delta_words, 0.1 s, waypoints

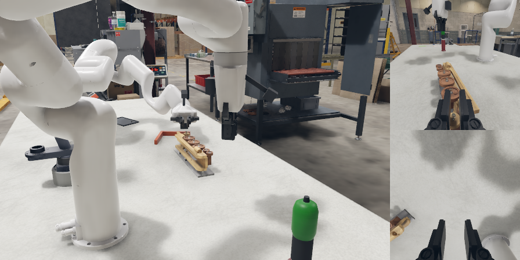R 80 222 756, 1 100 0, -27 0 -96, 26. L -41 333 1222, 8 1 -100, -100 -2 -9, 11. Camera 1201, 0 29 96, 100 1 0

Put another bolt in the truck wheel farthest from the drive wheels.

R right 0 L left 12 up 8 away 13 tipaway 2 tipleft 8
